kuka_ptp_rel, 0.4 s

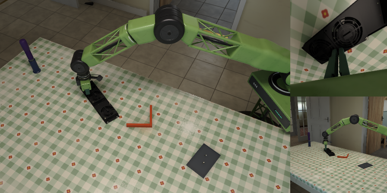R joints 18 65 59 0 54 -17, 1070 -330 23, 4 0 -100, 3 100 0, 6. Torso joints 605. Base. Camera 1029 597 1084, -19 -60 -78, -95 30 0

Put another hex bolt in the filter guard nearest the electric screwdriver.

PTP_REL {A1 -0.58, A2 -0.01, A3 0.21, A4 -1.95, A5 -0.41, A6 34.69}
GRIP(0.0)
